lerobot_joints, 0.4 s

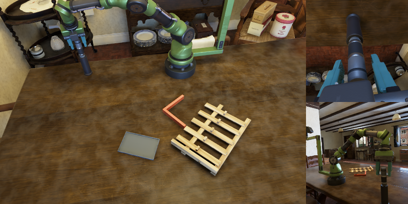R joints 59 43 -53 76 -5 81 -140, -67 -507 939, -30 -5 -95, 18 -98 0, 52. Camera 884 -242 1508, -66 6 -74, 14 99 -4
{"j1.pos": 58.9, "j2.pos": 43.1, "j3.pos": -53.1, "j4.pos": 75.7, "j5.pos": -5.2, "j6.pos": 81.1, "j7.pos": -140.1, "grip.pos": 55}

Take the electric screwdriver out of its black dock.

{"j1.pos": 57.4, "j2.pos": 46.1, "j3.pos": -55.4, "j4.pos": 78.2, "j5.pos": 0.1, "j6.pos": 77.4, "j7.pos": -140.6, "grip.pos": 55}
